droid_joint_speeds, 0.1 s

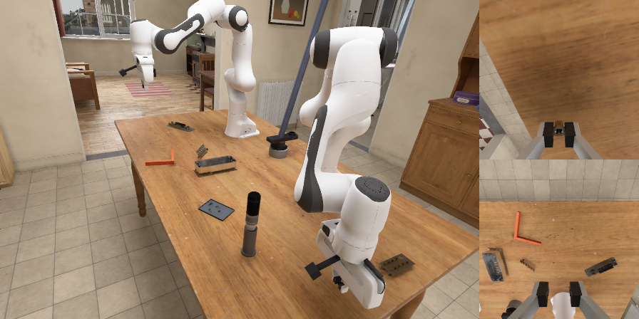R joints -1 -1 4 120 0 61 4, 600 -329 329, 0 0 -100, 0 -100 0, 24. L joints -36 25 -13 131 14 25 -73, 398 770 68, 1 1 -100, -21 -98 -1, 12. Camera 879 1028 630, -47 -76 -45, -87 50 6

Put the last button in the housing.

[0.00, 0.00, 0.00, 0.00, 0.00, 0.00, 0.00, 0.70, 0.37, -0.68, -0.22, 0.41, -0.46, 0.28, 0.41, 1.00]
